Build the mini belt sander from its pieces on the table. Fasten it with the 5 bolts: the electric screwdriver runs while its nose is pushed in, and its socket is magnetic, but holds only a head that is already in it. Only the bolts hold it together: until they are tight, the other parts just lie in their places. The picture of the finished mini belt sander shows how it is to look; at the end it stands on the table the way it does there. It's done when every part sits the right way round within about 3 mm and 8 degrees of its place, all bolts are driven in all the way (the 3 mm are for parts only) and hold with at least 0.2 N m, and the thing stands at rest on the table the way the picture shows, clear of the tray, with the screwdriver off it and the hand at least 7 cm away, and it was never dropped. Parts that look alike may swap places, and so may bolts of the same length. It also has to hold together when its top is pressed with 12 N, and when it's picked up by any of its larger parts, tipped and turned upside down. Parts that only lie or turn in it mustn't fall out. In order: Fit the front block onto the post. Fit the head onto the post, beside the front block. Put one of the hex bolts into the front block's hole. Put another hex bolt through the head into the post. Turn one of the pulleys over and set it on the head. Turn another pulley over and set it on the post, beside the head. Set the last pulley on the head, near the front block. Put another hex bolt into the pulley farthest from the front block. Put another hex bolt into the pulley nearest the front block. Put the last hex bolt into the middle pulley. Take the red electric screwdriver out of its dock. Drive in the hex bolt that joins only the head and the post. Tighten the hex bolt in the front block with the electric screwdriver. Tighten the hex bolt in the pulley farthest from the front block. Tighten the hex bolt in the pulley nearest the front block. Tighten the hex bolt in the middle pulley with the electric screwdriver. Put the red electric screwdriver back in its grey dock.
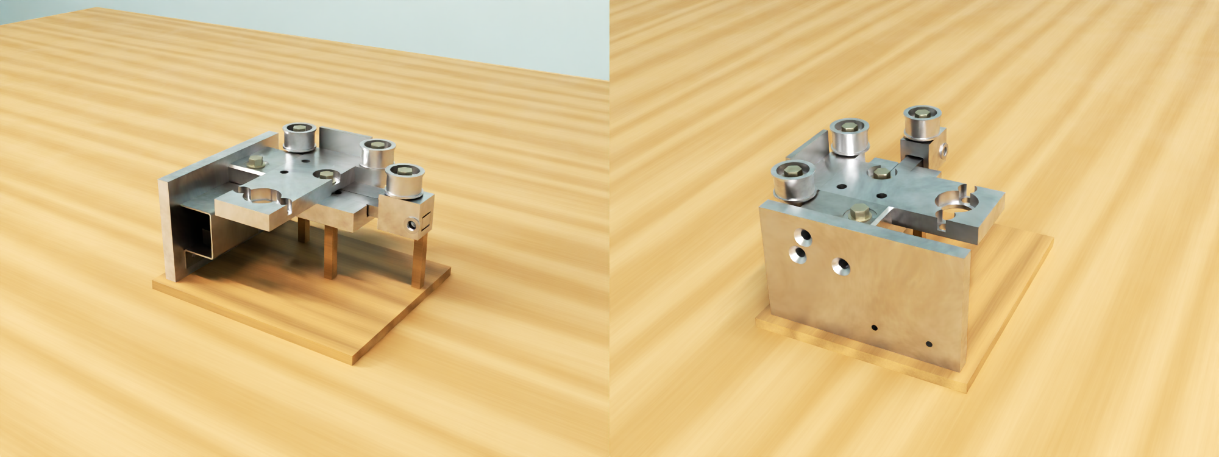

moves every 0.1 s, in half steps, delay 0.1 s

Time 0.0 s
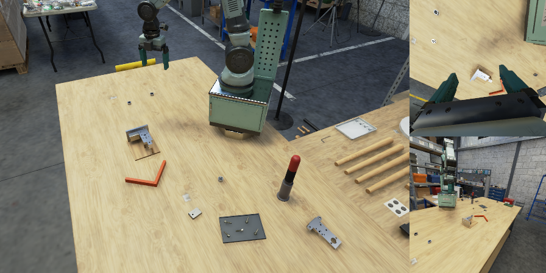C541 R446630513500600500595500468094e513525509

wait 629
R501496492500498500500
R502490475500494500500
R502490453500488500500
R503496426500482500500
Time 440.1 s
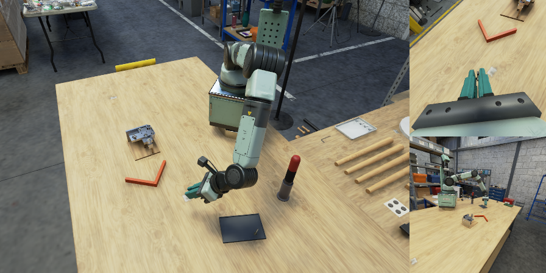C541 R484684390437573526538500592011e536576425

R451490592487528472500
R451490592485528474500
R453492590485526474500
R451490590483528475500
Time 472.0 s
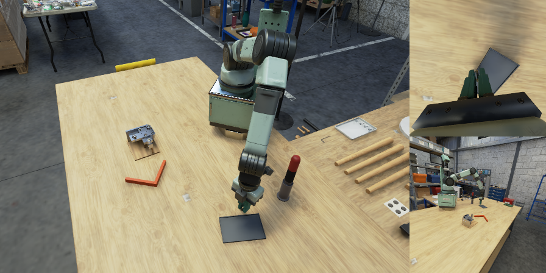C541 R533699385499600499568500426011e546571428

R468522581500528500500
R475528567500524500500
R480532548502516500500
R487534529502510502500
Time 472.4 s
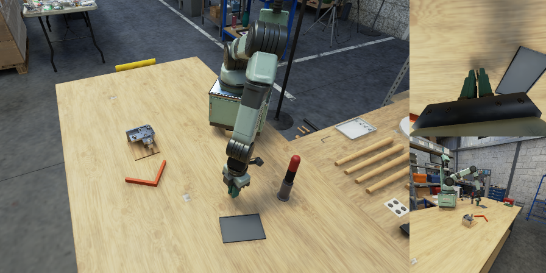C541 R527704400498600499552500415011e539570428

R494526511500504500500
R497518505
R498510500
R500508500500500500515
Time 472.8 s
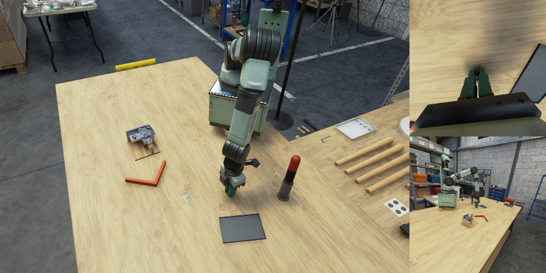C541 R525709403498600499550500413011e537573427

R500504500500500500506
hold
hold
hold
hold
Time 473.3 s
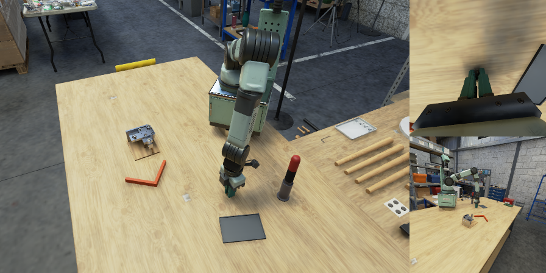C541 R525709403498600499550500414011e537573426

hold
hold
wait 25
R500498500502500498500
R500496500506500491500
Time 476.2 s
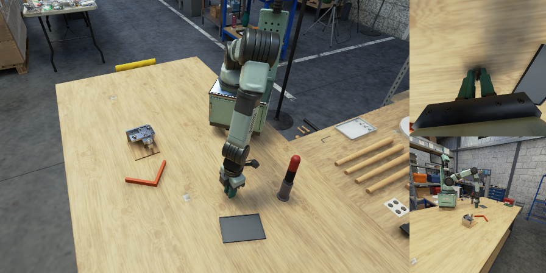C541 R525709403499600500550500414017e537573426

R500496498511500482500
R500494500516500473500
R498494500519500468500
R500494500518500466500
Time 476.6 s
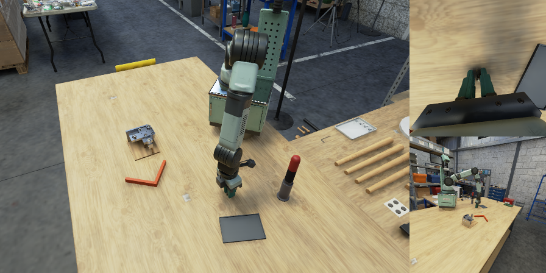C541 R525708403516598510550501414017e526575426

R500494500520500466500
R500492498520500464500
R498494498520500464500
R498496500520502466500
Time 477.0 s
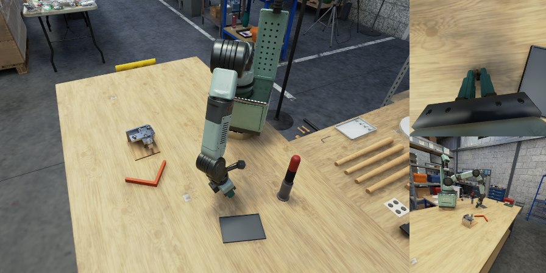C541 R525707403540589523550500414017e514582425

R498498500520500466500
R500498500520500466500
R500498500518500466500
R500498500518502466500
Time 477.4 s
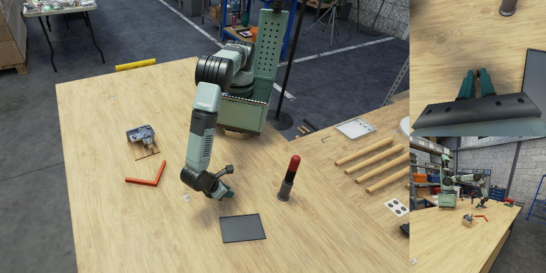C541 R525706403559573535550500414017e505595424

R500498500517500471500
R500500500514500477500
R498500500509500484500
R500502500504500489500
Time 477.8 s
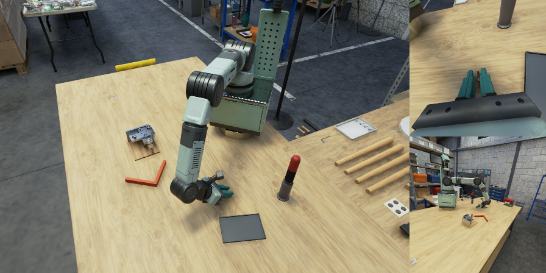C541 R525706403571558541550500414017e500606424

R502500498503500495500
R500500500502500498500
hold
hold
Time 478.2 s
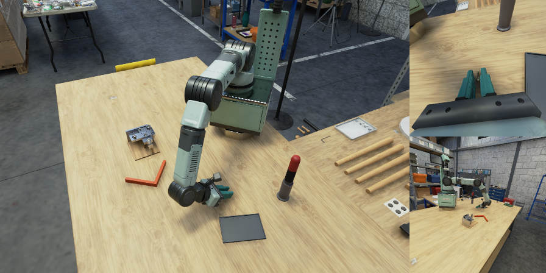C541 R525706403572555542550500414017e499608424

hold
hold
hold
Re490502504
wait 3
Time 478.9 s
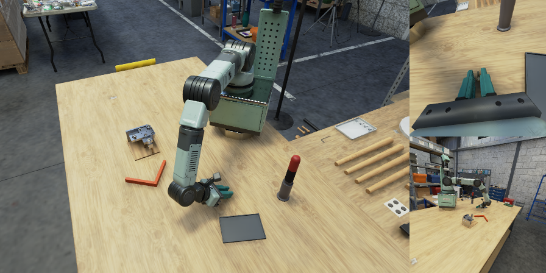C541 R525706403572555542550500414017e498609425

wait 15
R500500498502502500500
R500500498502502500483
hold
hold
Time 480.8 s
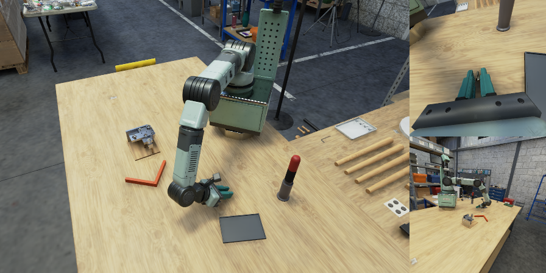C541 R525706403573555542550500413014e498609425

hold
hold
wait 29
R500492500
R500476500
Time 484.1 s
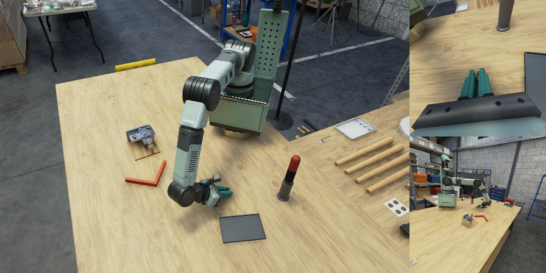C541 R525706403573555542550500413011e498608425

R494456501496500503500
R486442502493502505500
R468438506486506511500
R449442509479508518500
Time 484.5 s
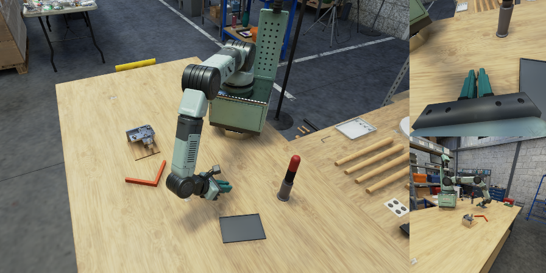C541 R522695403571560537548498412011e497595428

R435450513474510523500
R434462518472512525500
R439472521474512527500
R437476521475514529500
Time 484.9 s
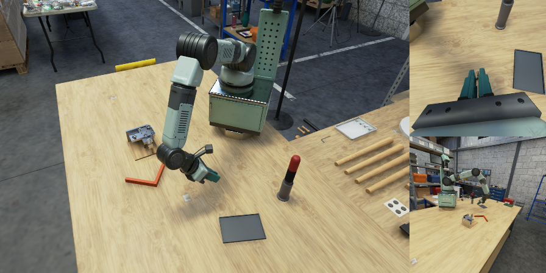C541 R509686407561577518542488410011e494574437

R437480523477514529500
R437482525479516528500
R438486529479516530500
R437488532481516530500
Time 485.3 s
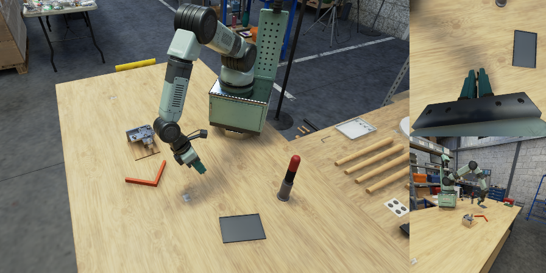C541 R496683412544590499535482408011e493560448

R436492538481518532500
R438494539483520531500
R443496536487518531500
R454496528492514524500
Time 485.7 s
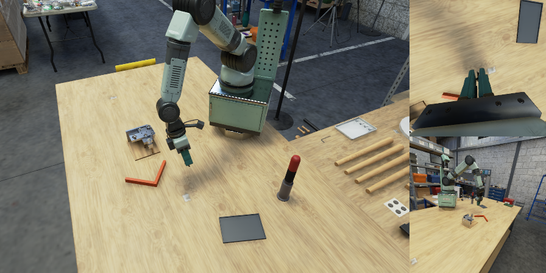C541 R483681420522596483527477406011e491551459

R464498525495510519500
R466498524497510517500
R464498527497512517500
R464498529497512517500
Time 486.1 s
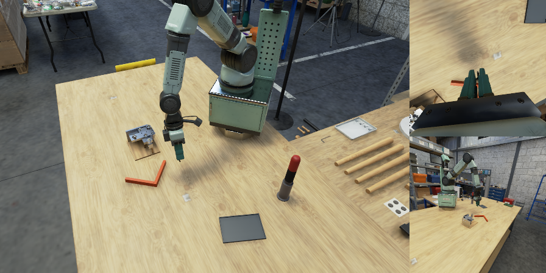C541 R475681426508597479522478405011e490548464

R465498531499510518500
R465496533499510518500
R465498535499512516500
R466500538501512516500
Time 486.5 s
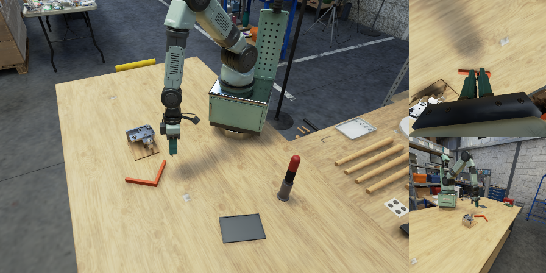C541 R468680432494597478517479404011e487547469

R465500541503512518500
R465498541503512518500
R455502557505514519500
R442504575510518523500
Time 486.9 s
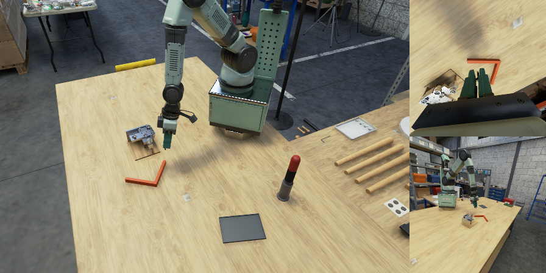C541 R460680442480596482511484402011e485546474

R437508592513520526500
R442510596514520524500
R452514588515518518500
R463516578514514512500
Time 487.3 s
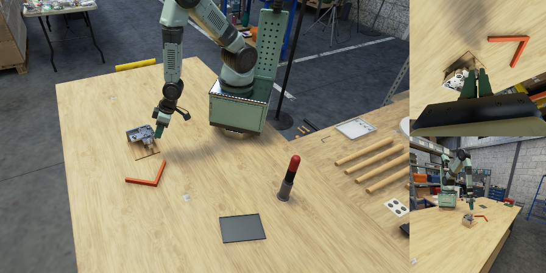C541 R448682461463593495499494400011e481548477

R476518557510510508500
R486518537507506505500
R493514519505504503500
R497506507
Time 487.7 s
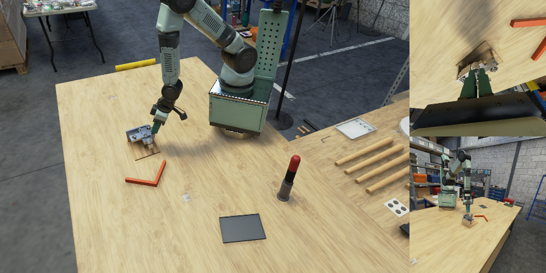C541 R445686470459591502494500400011e477551477

hold
R500500500
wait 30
R500502500
R500504500498500498500
R502504502
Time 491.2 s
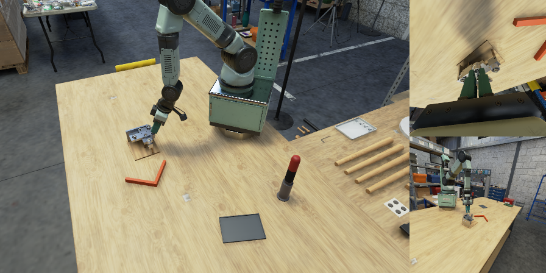C541 R445686470459591502494499400011e476552477

R502506502
R500506500
hold
R500502500
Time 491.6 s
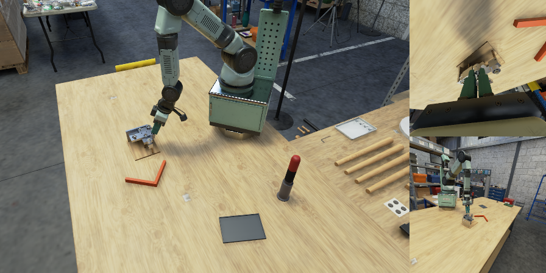C541 R445687470459591502494499400011e475553478

R500504500
hold
R500504500
R500504500
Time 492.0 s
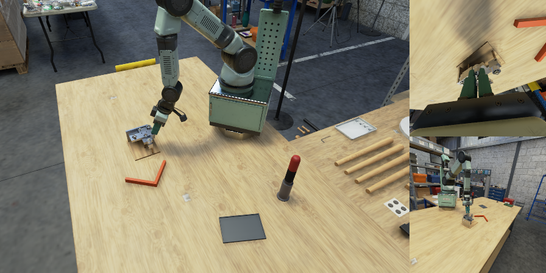C541 R445688470459591502494499400011e474553478

R500506500
R500506500
R502508500
R500506500
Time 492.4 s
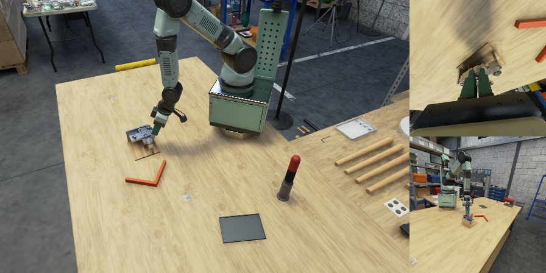C541 R445689470459591501494499400011e473554477

R500504500
hold
hold
R500500500
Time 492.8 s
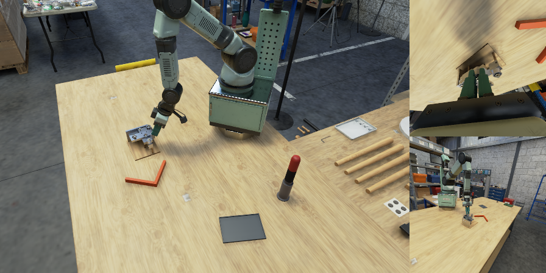C541 R445690470459591501494499400011e473555477

Re520498464
hold
hold
hold
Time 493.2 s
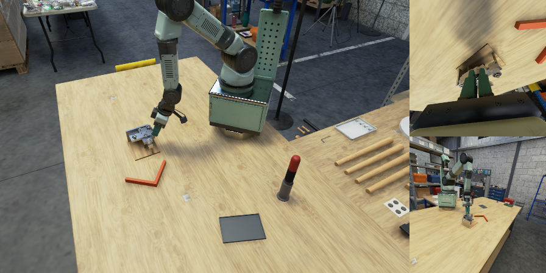C541 R445690470459591501494499400011e475555473

R500500500500500500515
R500500500500500500506
hold
hold
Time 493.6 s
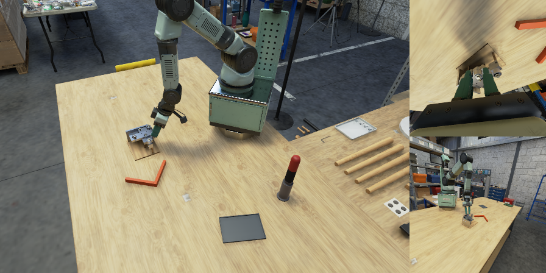C541 R445690470459591501494499400024e475555473

hold
hold
hold
hold
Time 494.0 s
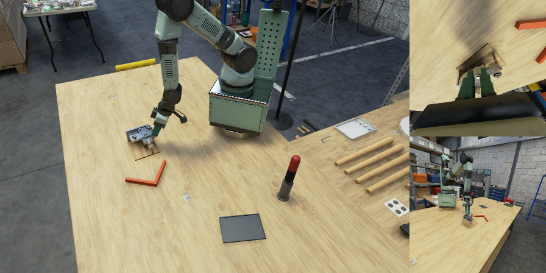C541 R445690470459591501494499400017e475555473

hold
hold
hold
hold
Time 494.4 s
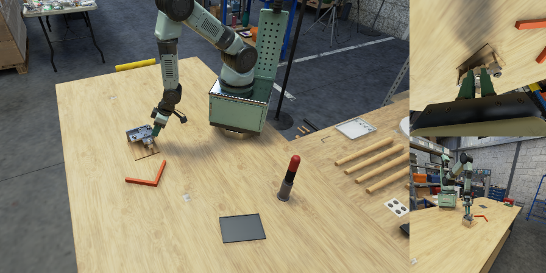C541 R445690470459591501494499400017e475555473

hold
hold
hold
hold
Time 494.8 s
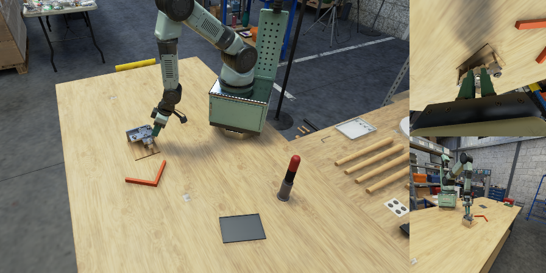C541 R445690470459591501494499400017e475555473

hold
hold
hold
hold
